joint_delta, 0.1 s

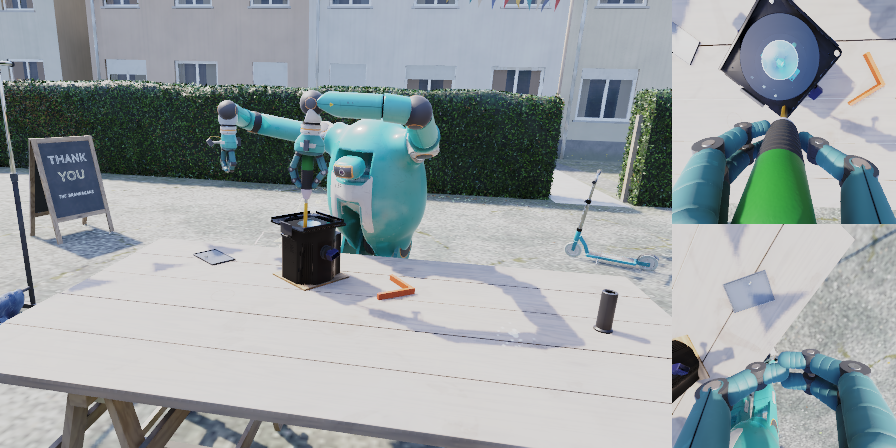R joints 63 89 -40 107 100 -100 147, 393 -390 299, 0 0 -100, -35 -94 0, 0, tips 0 -4 128, 12 3 129, -12 4 130. L joints 109 52 -83 86 110 -88 -8, 497 121 338, 3 -4 -100, -44 89 -5, 26, tips 0 22 144, 12 -22 146, -12 -21 146. Torso joints 488. Base. Camera 1506 1073 587, -74 -62 -26, -64 76 3

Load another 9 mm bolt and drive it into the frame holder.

R500499499499499500500500t500502498i500499499m500498499 L497500499504498502502485t500480492i500516495m500515494 B500500500
